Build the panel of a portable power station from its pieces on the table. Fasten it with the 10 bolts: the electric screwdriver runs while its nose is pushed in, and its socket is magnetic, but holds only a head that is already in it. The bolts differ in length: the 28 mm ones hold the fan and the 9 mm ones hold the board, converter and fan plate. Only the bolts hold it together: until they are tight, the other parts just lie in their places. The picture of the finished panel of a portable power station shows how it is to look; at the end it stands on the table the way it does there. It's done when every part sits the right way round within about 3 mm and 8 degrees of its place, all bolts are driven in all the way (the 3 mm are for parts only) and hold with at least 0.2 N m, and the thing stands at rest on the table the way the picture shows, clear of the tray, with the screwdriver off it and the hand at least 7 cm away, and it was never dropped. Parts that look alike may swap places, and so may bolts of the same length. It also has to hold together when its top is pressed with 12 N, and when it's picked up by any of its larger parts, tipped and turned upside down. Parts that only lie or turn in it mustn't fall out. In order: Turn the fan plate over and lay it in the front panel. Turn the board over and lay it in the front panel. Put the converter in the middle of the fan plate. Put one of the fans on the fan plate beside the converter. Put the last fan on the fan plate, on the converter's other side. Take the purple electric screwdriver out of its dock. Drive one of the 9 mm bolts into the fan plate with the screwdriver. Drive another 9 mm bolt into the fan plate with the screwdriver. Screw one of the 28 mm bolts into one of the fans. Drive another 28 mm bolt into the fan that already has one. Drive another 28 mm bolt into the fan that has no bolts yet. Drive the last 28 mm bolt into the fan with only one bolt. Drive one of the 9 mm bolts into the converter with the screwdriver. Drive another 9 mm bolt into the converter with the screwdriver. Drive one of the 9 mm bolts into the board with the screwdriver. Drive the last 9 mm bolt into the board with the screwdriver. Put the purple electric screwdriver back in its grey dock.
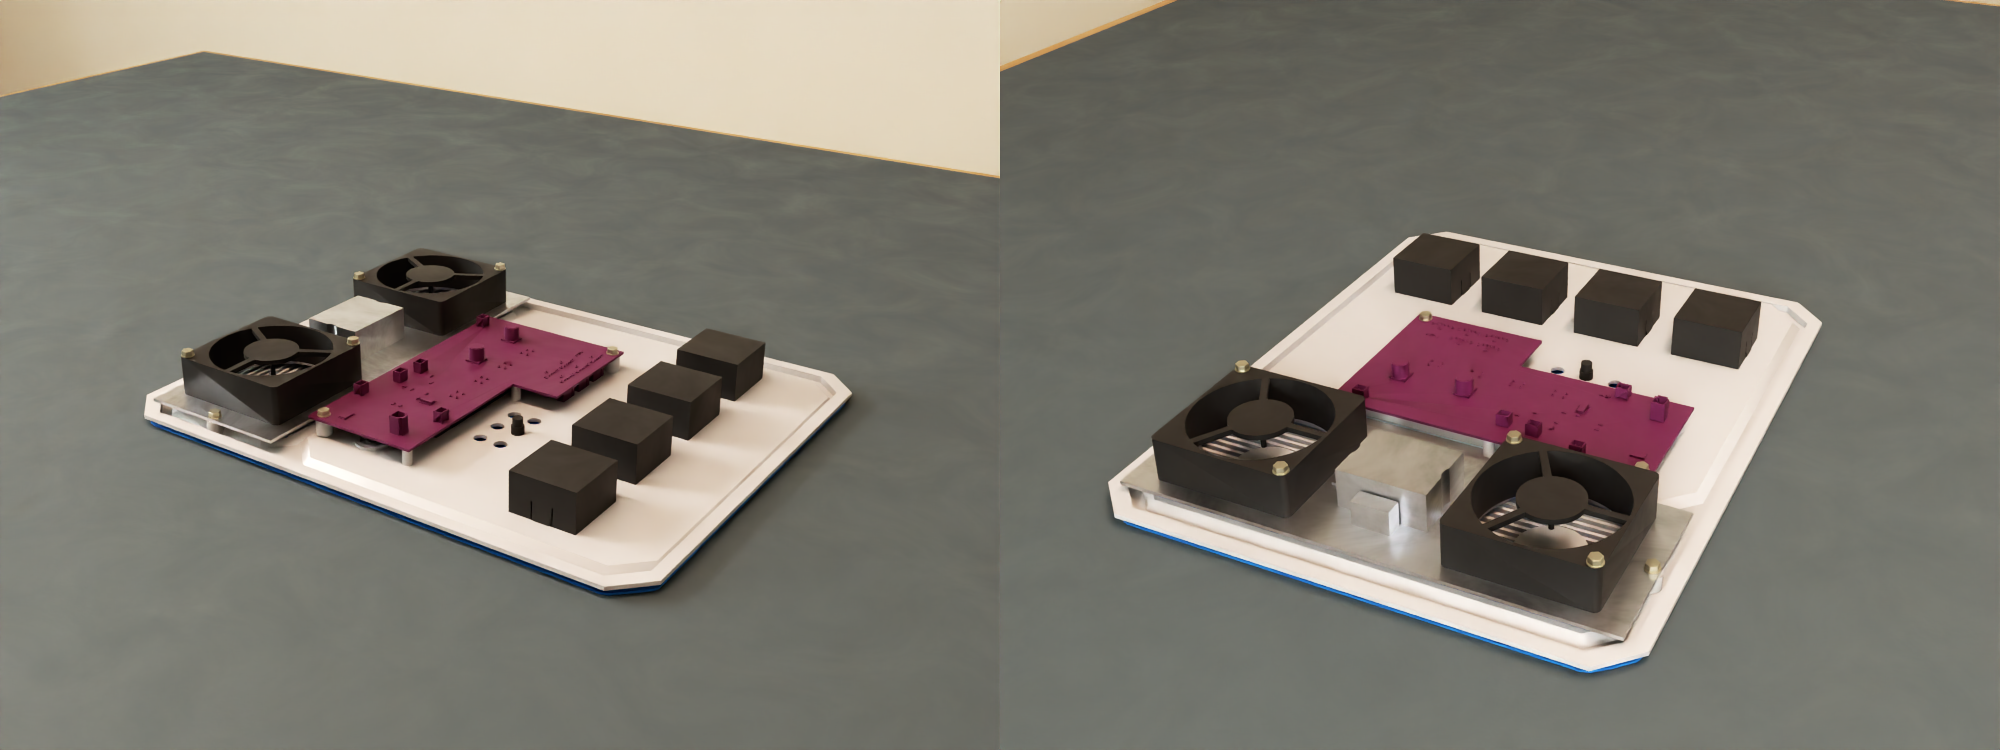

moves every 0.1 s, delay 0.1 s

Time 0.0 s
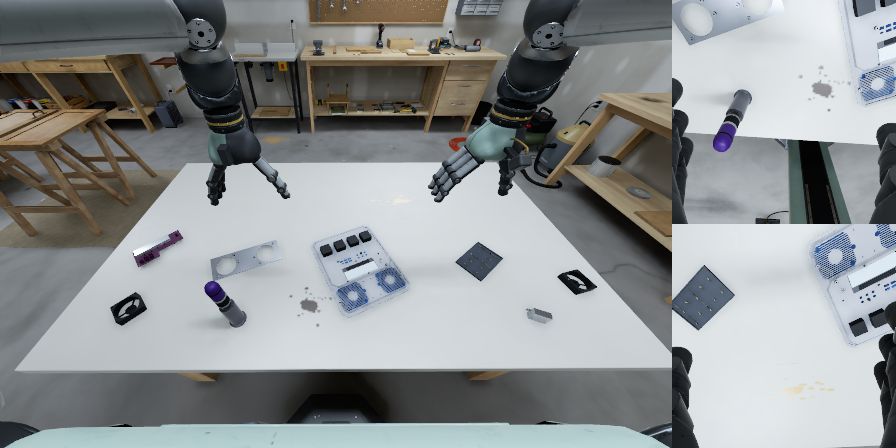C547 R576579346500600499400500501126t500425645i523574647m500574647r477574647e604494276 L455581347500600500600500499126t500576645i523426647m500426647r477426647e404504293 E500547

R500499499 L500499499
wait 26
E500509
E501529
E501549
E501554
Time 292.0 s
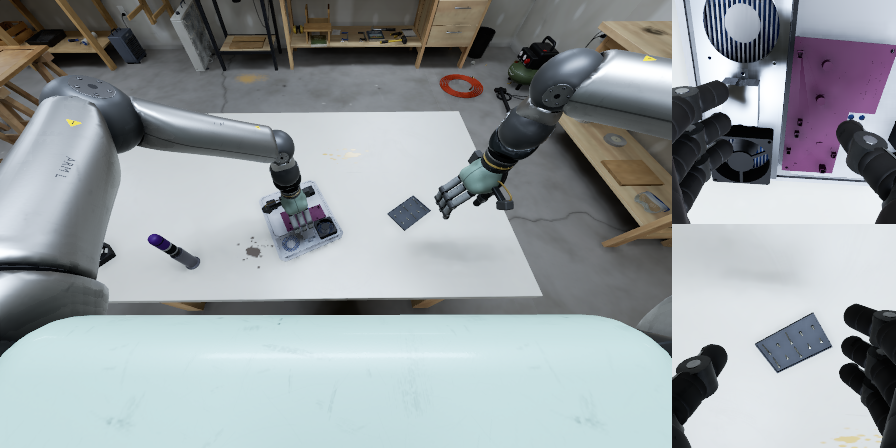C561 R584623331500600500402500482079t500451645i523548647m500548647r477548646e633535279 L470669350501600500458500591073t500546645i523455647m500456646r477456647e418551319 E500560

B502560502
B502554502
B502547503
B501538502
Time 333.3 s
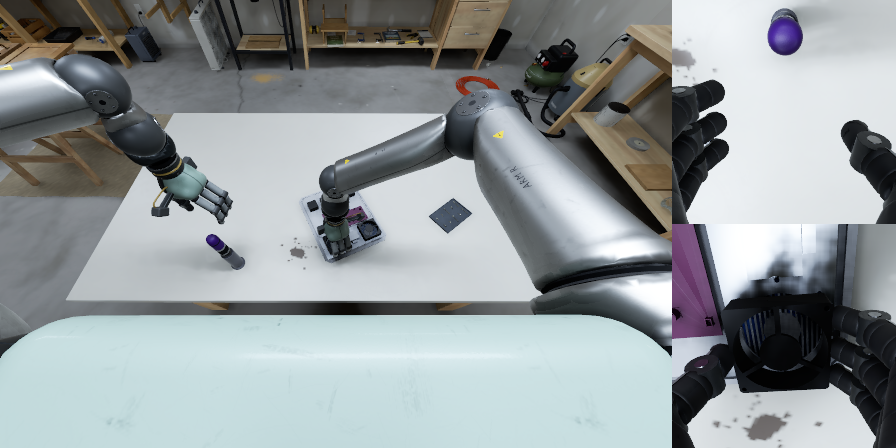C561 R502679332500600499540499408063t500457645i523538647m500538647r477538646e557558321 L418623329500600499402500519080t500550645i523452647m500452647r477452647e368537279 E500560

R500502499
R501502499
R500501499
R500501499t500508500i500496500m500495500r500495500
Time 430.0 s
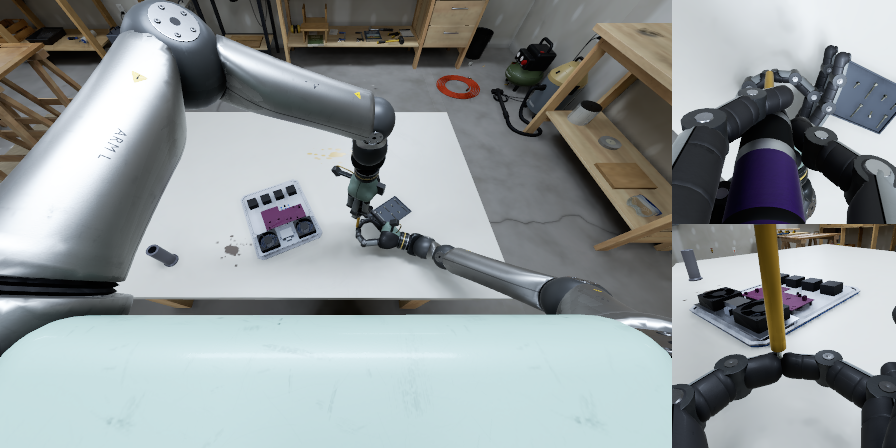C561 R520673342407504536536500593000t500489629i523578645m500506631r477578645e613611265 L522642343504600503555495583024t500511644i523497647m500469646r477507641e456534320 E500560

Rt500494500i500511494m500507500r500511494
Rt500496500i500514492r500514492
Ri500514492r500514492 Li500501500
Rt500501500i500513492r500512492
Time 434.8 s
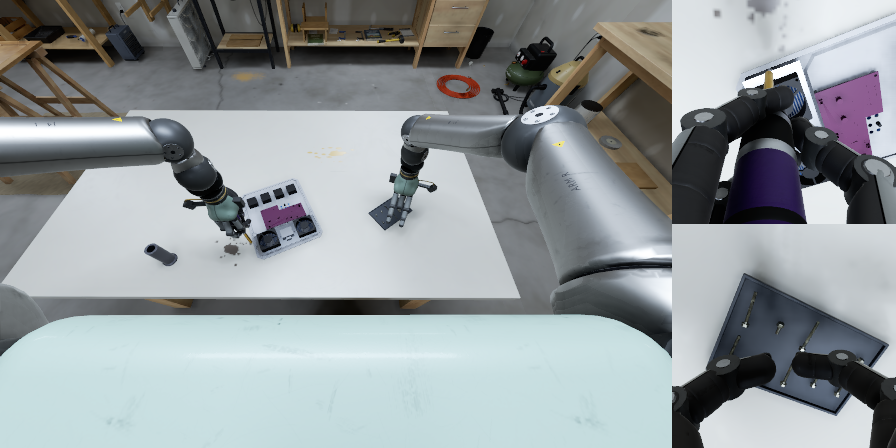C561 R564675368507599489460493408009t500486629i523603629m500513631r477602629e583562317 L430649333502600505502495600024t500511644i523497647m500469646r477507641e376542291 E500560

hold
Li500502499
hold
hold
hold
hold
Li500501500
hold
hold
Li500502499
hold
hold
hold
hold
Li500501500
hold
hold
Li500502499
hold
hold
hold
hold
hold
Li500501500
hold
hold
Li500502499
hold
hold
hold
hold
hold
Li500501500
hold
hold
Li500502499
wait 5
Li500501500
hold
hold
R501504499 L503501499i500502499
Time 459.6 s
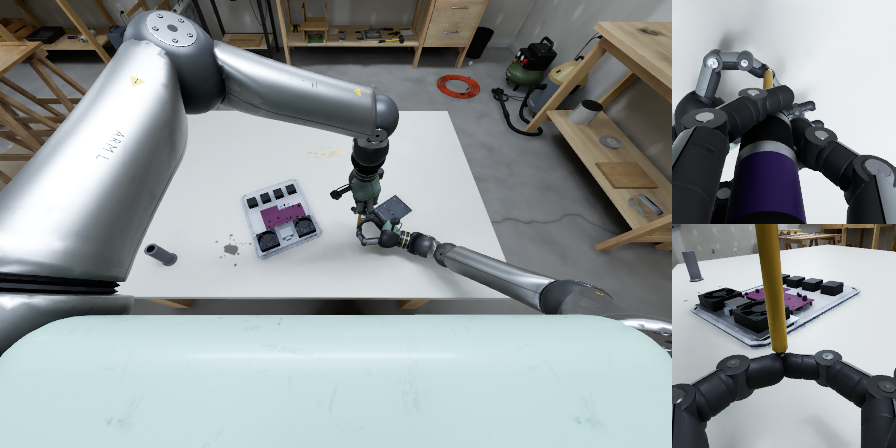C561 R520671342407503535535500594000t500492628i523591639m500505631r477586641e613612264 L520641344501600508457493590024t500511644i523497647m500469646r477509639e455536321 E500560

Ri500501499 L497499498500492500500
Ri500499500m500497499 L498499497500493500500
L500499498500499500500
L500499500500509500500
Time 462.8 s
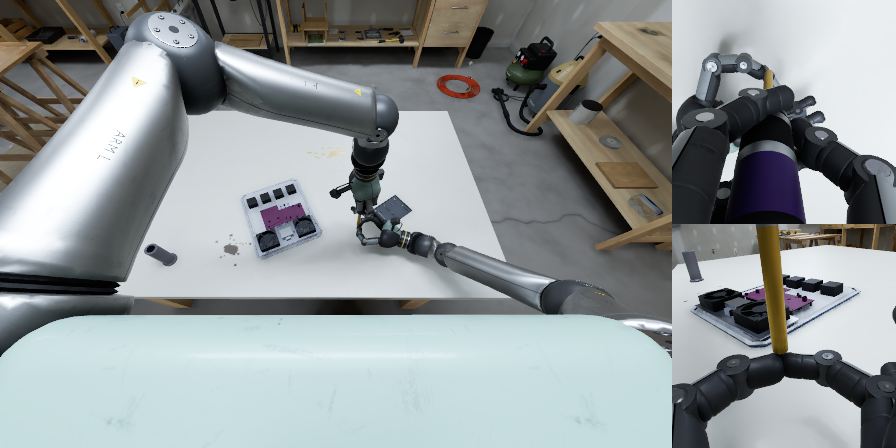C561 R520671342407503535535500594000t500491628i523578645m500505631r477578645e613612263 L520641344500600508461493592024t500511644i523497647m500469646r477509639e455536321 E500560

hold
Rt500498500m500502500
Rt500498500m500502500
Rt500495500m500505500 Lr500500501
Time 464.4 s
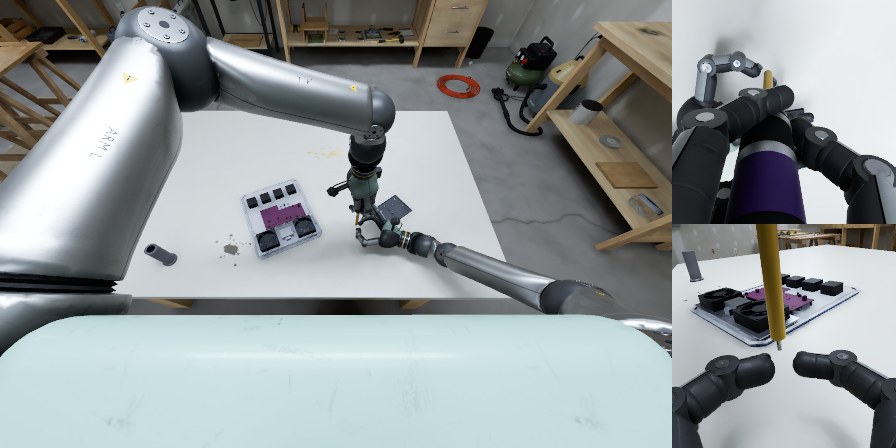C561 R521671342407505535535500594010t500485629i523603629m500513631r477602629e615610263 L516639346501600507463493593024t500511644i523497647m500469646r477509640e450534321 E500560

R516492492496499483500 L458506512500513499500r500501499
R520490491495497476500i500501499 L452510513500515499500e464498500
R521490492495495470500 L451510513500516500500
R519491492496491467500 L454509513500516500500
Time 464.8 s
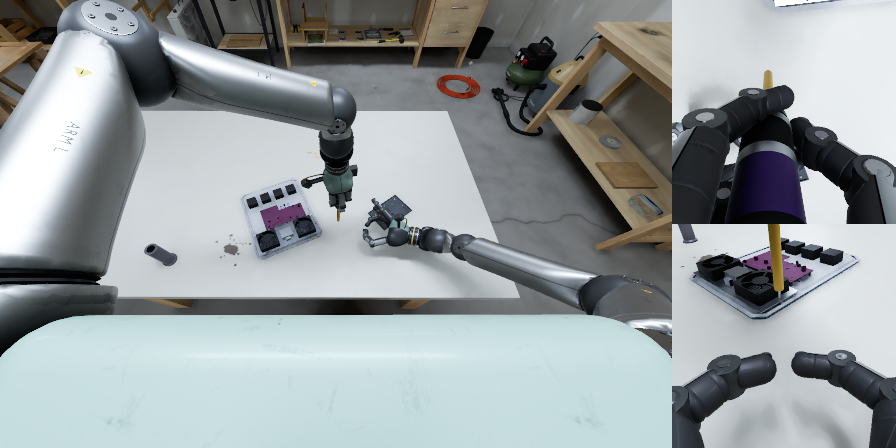C561 R529669339411534532533497594009t500486629i523601630m500512631r477602629e628594264 L498643352503600507482494598024t500511644i523497647m500469646r477509639e434534321 E500560

R518492492497488467500 L460508510500513500500
R518492494498486468500 L470507508501510500500
R516493495499483469500 L483507504501506500500
R515493497501479471500 L493507500
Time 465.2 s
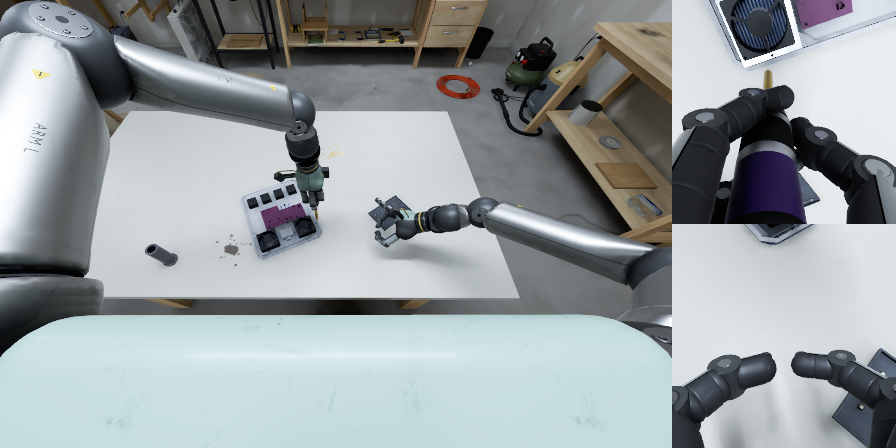C561 R538667336434573516512490599009t500486629i523601630m500512631r477602629e630582273 L483647356504600507501493600024t500511644i523497647m500469646r477509639e426535320 E500560

R513495499503475475500 L498503499
R510497501505472480500
R507499503507468485500e481489532 Li500502499
R506500504509466489500 Le503499500
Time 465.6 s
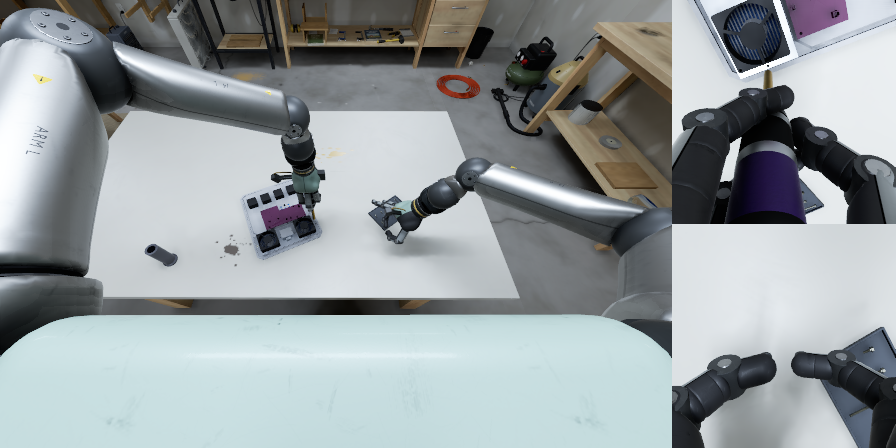C561 R544666335460591501470486594009t500486629i523601630m500512631r477602629e623577287 L482649356504600507501493600024t500511644i523497647m500469646r477509639e425536320 E500560

R504500506511466493500
R503501506512466495500
R502502506512466497500
R503502507512465497500
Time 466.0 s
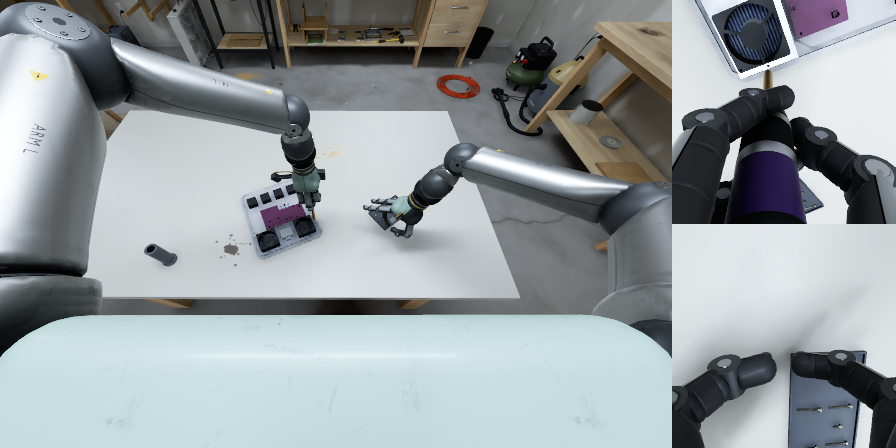C561 R547666338469595499426477563009t500486629i523601630m500512631r477602629e620574292 L482648356504600507501493600024t500511644i523497647m500469646r477509639e426534320 E500560

R502502508512465497500
R502502507511465497500
R502501507511465497500
R502502506511465496500e492492510
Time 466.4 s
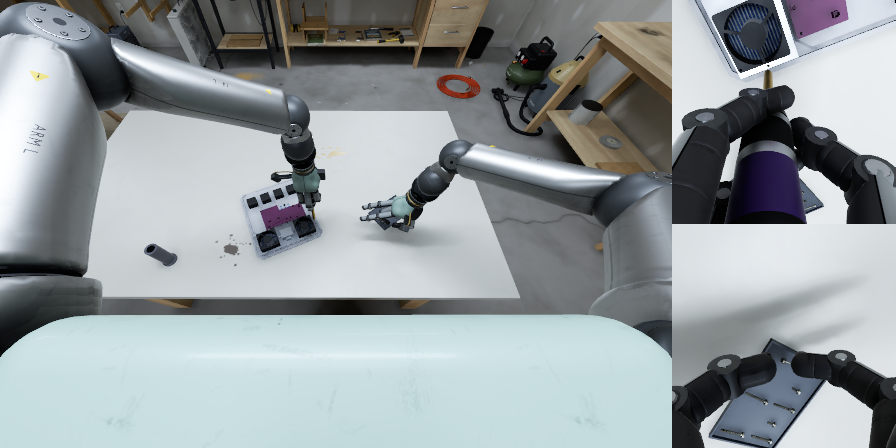C561 R549668342474596500404474512009t500486629i523601630m500512631r477602629e618572295 L483648356504600507501493600024t500511644i523497647m500469646r477509639e426534320 E500560

R503502507511465496500
R503501507510465496500
R503502506509464496500
R502502506508464496500
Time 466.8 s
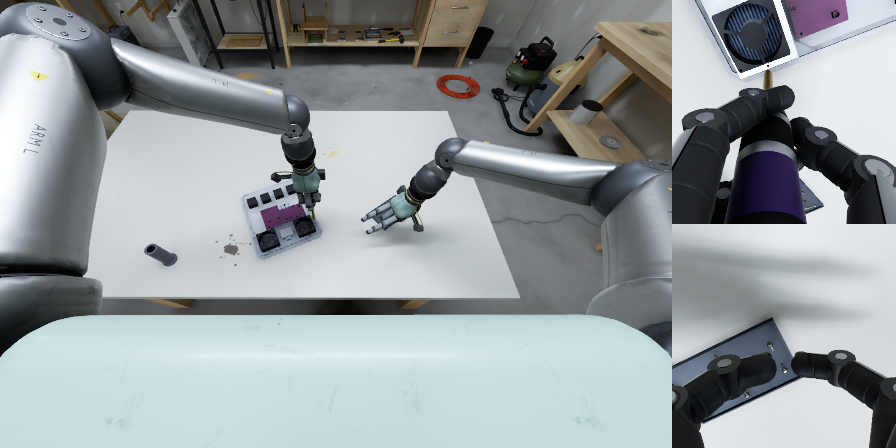C561 R550669345479598502411482457009t500486629i523601630m500512631r477602629e615568298 L483648356504600507501493600024t500511644i523497647m500469646r477509639e426534320 E500560

R503502507508465496500
R503502507508465496500e490491510
R503501507508464495500
R503500507507464495500
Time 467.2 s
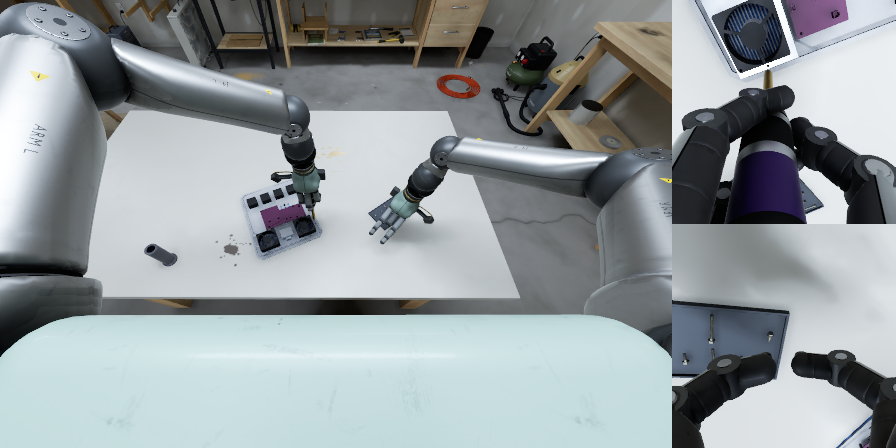C561 R552671349483599503446493416009t500486629i523601630m500512631r477602629e612565302 L482649356504600507501493600024t500511644i523497647m500469646r477509639e426535320 E500560

R503501507507464495500
R502502507506464495500
R503502507506464495500
R502502506505464495500
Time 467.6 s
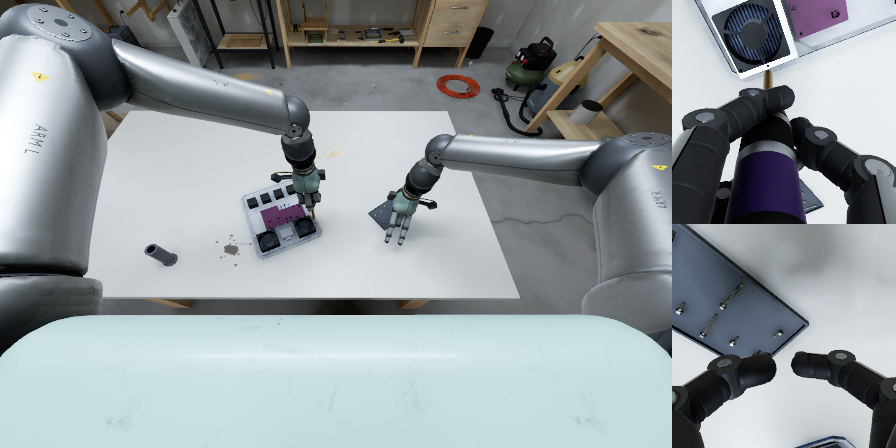C561 R553672352488599505499505400009t500486629i523601630m500512631r477602629e608562305 L482649356504600507501493600024t500511644i523497647m500469646r477509639e426535320 E500560

R502502506505464495500e487491510
R502501507504464495500
R503501507504464494500
R502501506504464494500
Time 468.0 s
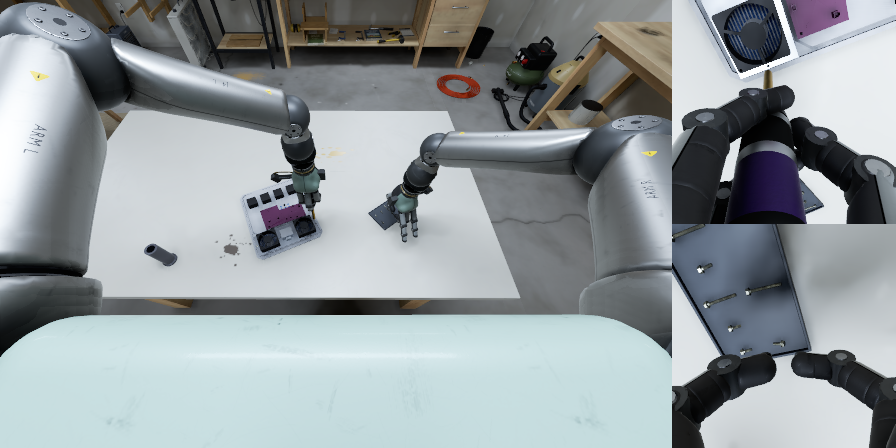C561 R555673356493600506552509415009t500486629i523601630m500512631r477602629e604558309 L483648356504600507501493600024t500511644i523497647m500469646r477509639e426534320 E500560

R503502506503464494500
R503501507503463494500e489499506
R503502506502464494500
R504502507502464494500e491504504
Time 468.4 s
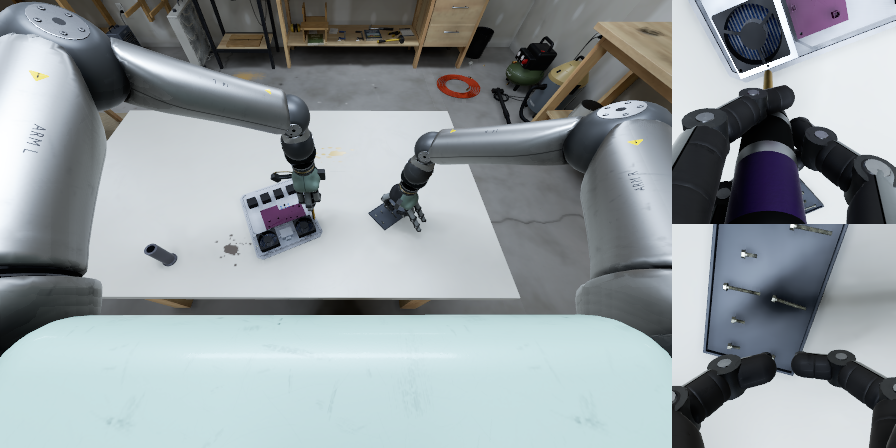C561 R557674359498600508589505456009t500486629i523601630m500512631r477602629e599556311 L483648356504600507501493600024t500511644i523497647m500469646r477509639e426534319 E500560

R503501507502465494500
R503501505501468494500e492506503
R502500504500474495500
R502501503500479496500
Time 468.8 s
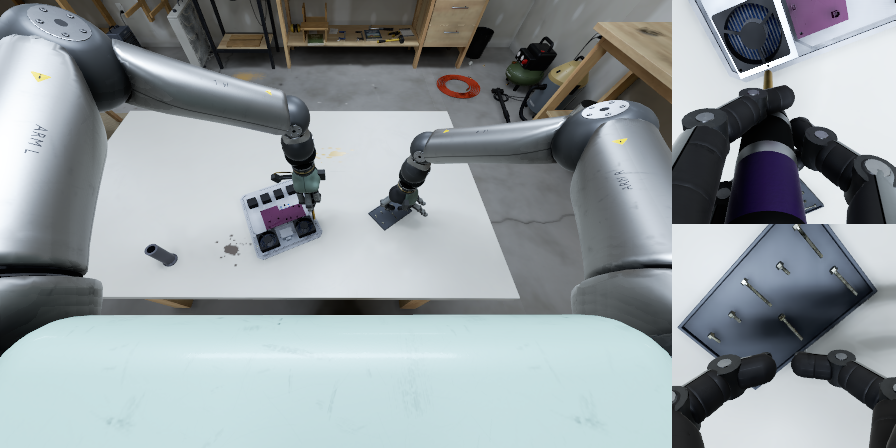C561 R558676362502600509600498505009t500486629i523601630m500512631r477602629e597558312 L483649356504600507501493600024t500511644i523497647m500469646r477509639e426535320 E500560

R501500502501483497500
R501500501501488497500
R501499500500494499500
Lr500500501
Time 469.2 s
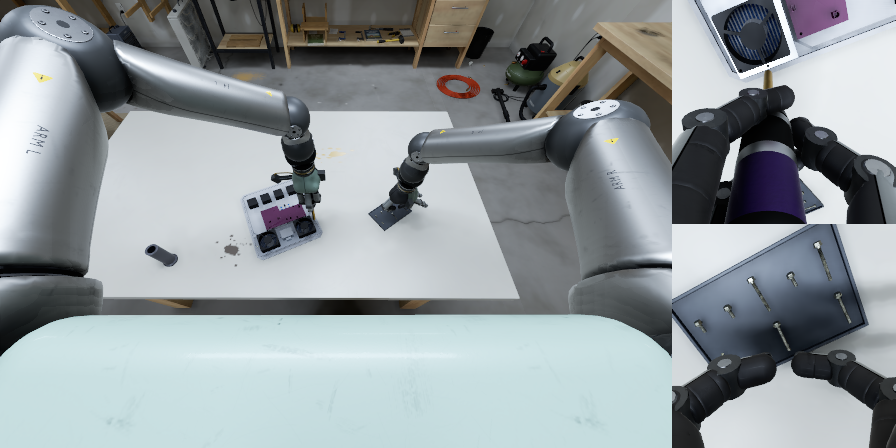C561 R559676364504599510596493527009t500486629i523601630m500512631r477602629e595557313 L483649356504600507501493600024t500511644i523497647m500469646r477509639e426535320 E500560

hold
Lr500501500
Lr500501499
hold
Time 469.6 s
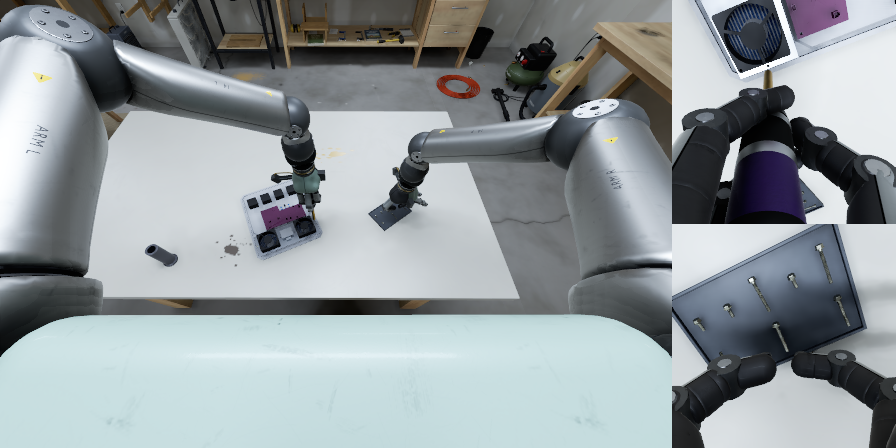C561 R559676364504599510596494527009t500486629i523601630m500512631r477602629e595557313 L483649356504600507501493600024t500511644i523497647m500469646r477509640e426535320 E500560

hold
hold
Li500501500
hold
hold
Li500502499
hold
Lr500501499
Li500501499
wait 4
Li500501500
hold
hold
hold
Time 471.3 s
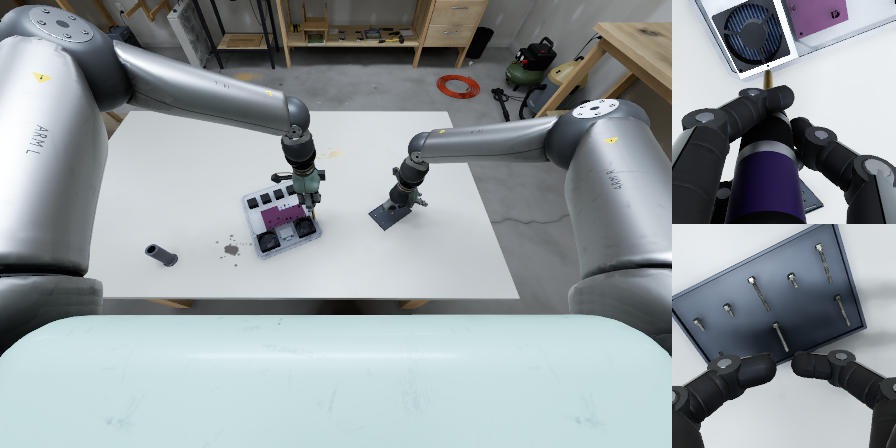C561 R559676364504599510596494527009t500486629i523601630m500512631r477602629e595557313 L483649356504600507501493600024t500511644i523497647m500469646r477509639e426535320 E500560

hold
hold
hold
hold
hold
hold
hold
hold
Li500502499
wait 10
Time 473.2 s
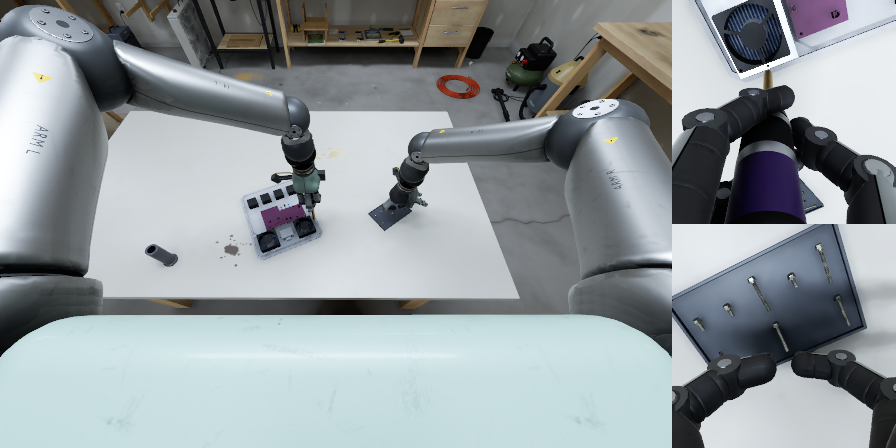C561 R559676364504599510596494527009t500486629i523601630m500512631r477602629e595557313 L483649356504600507501493600024t500511644i523497647m500469646r477509639e426535320 E500560

hold
R500500499
R500502499 L500501499
R499506499 L500505499
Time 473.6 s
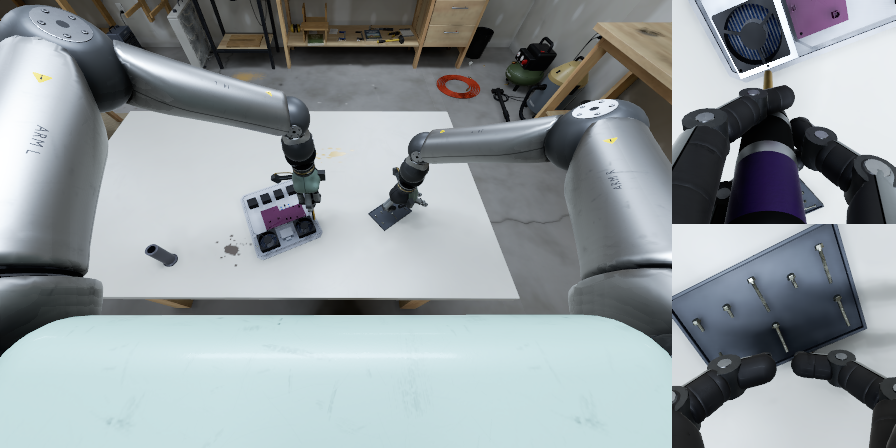C561 R559677364504599510596494527009t500486629i523601630m500512631r477602629e595557313 L483650356504600507501493600024t500511644i523497647m500469646r477509639e426535320 E500560

R499513500 L501510499
R499519500500501499500 L501513499
R499519500 L501511499
R500516499 L500506499
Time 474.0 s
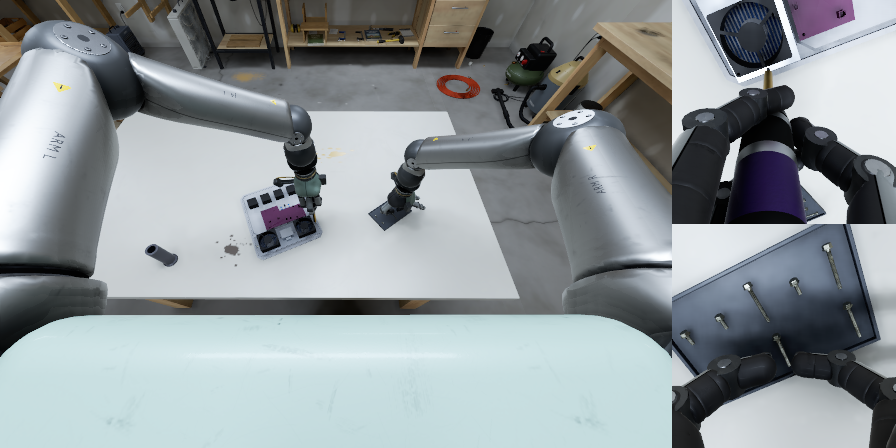C561 R559684364505599509596493527009t500486629i523601630m500512631r477602629e592563314 L483655356504600507501493600024t500511644i523497647m500469646r477509639e428539320 E500560

R500512498 L500501499
R499507499 L500499499
R499504499 L499499499
R499503499t500502500m500498500 L498499498
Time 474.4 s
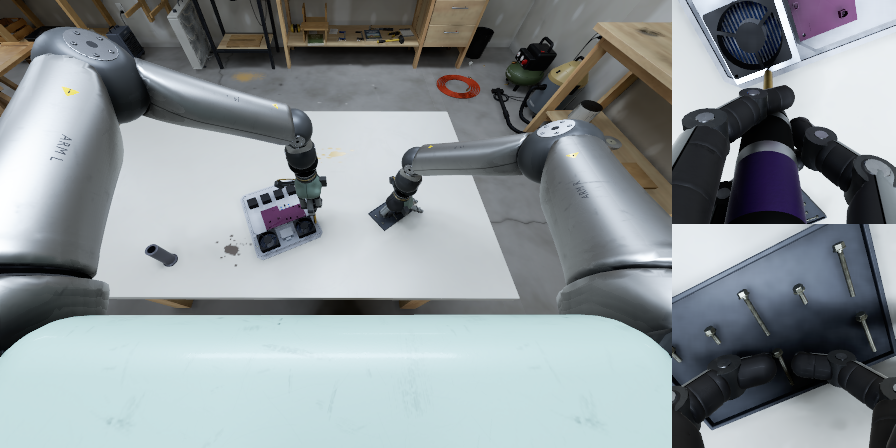C561 R559689364505599510596493527008t500486629i523601630m500512631r477602629e590566314 L483656356504600507501493600024t500511644i523497647m500469646r477509639e428540321 E500560

R500502499t500505500m500495500 L499499497
Rm500495500 L501499498
Rm500495500 L502499500
Rt500503501m500495500
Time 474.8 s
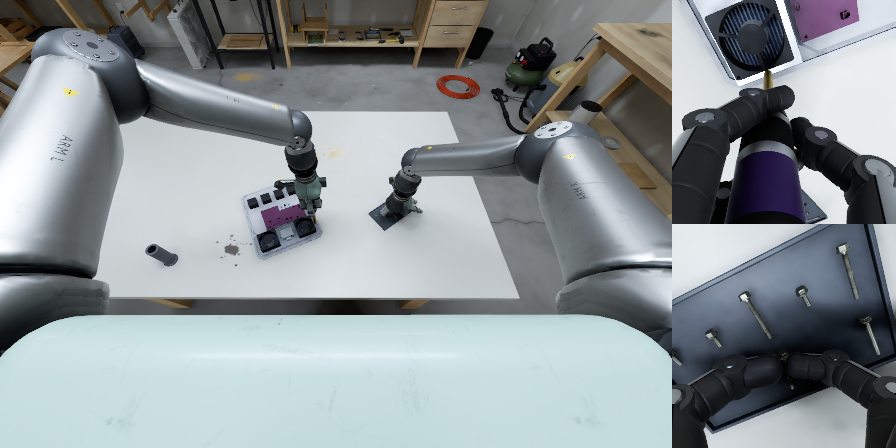C561 R559689364504599510596493527000t500491628i523601630m500507631r477602629e590566314 L483656356504600507501493600024t500511644i523497647m500469646r477509639e428540321 E500560

Rt500503501 L499498500
Rt500499500i500501499m500498499 L498498500
Rt500501499i500499501m500495497r500497503 L498498499
Rt500501498i500497502r500494505 L499498497
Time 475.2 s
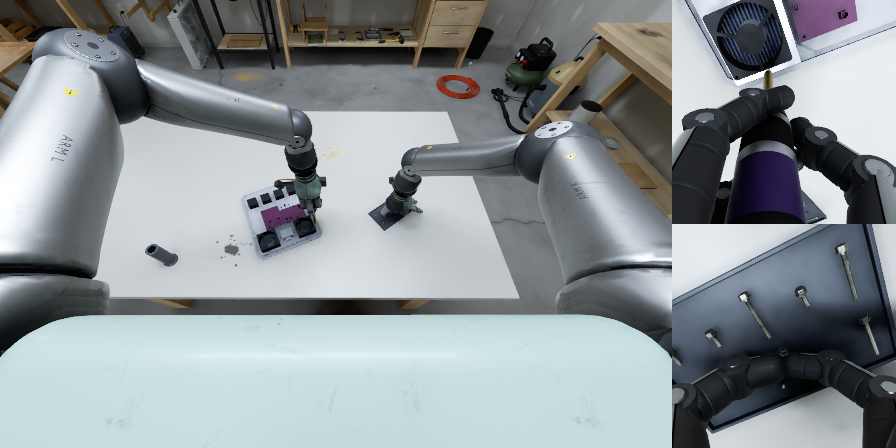C561 R559689364505599510596493527000t500491628i523601631m500506630r477602629e590566314 L483656357504600507501493600024t500511644i523497647m500469646r477509639e428540321 E500560

R500499499t500502499i500496503m500495497r500494505 L501498497m500529491r500500501
R501497499i500496503r500494505 L503499498
R501493499i500494505m500496498r500494505 L502499500
R500490499i500493505 L500498502r500501499
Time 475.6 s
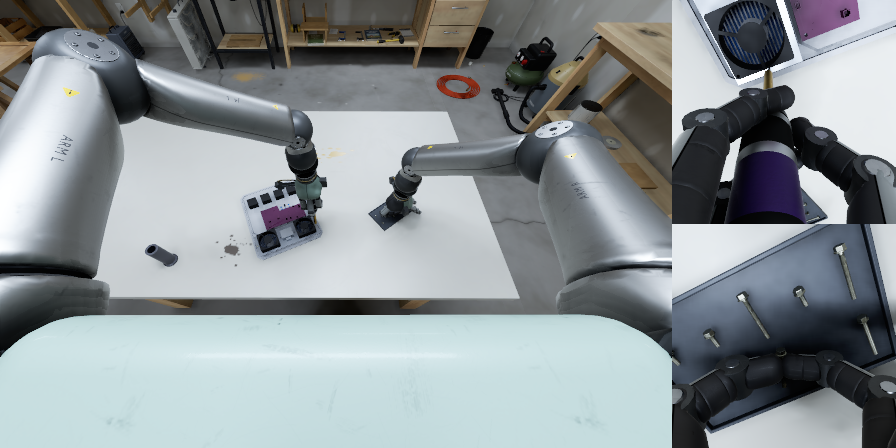C561 R559688364505599510596493527000t500491628i523596635m500505630r477595635e590565314 L483656356504600507501493600024t500511644i523497647m500469646r477509640e428540321 E500560

R499486498t500503499i500495504m500495498r500498501 L498498500i500501500
R499484498t500504498m500494497r500499501 L496499498
R499485499i500497502r500499501 L498499498
R500488499t500505497i500499501m500493496r500499500 L501499498
